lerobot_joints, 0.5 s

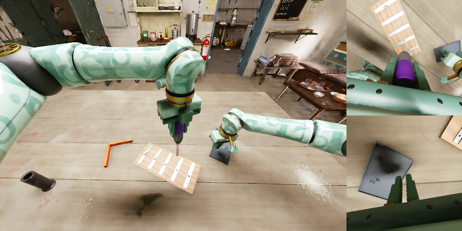R joints 85 44 -99 97 -125 78 -160, 499 -211 812, 5 9 -99, -23 97 8, 10. L joints 112 12 -90 102 -112 109 -100, 408 -9 1046, -1 -1 -100, 43 -90 0, 33. Torso joints 297. Base. Camera 166 2 1338, 73 2 -68, 2 -100 0
{"right_j1.pos": 84.9, "right_j2.pos": 44.3, "right_j3.pos": -99.4, "right_j4.pos": 97.3, "right_j5.pos": -124.7, "right_j6.pos": 78.5, "right_j7.pos": -159.5, "right_grip.pos": 9, "left_j1.pos": 111.9, "left_j2.pos": 12.5, "left_j3.pos": -89.8, "left_j4.pos": 102.1, "left_j5.pos": -112.0, "left_j6.pos": 109.5, "left_j7.pos": -100.0, "left_grip.pos": 30, "t1.pos": 296.8, "forward.pos": 0.0, "left.pos": 0.0, "turn_left.pos": 0.0}

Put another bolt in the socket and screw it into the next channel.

{"right_j1.pos": 84.0, "right_j2.pos": 44.8, "right_j3.pos": -101.6, "right_j4.pos": 95.6, "right_j5.pos": -129.4, "right_j6.pos": 74.1, "right_j7.pos": -162.7, "right_grip.pos": 9, "left_j1.pos": 111.9, "left_j2.pos": 12.5, "left_j3.pos": -89.8, "left_j4.pos": 102.1, "left_j5.pos": -112.0, "left_j6.pos": 109.5, "left_j7.pos": -100.0, "left_grip.pos": 21, "t1.pos": 296.9, "forward.pos": 0.0, "left.pos": -0.1, "turn_left.pos": 0.0}
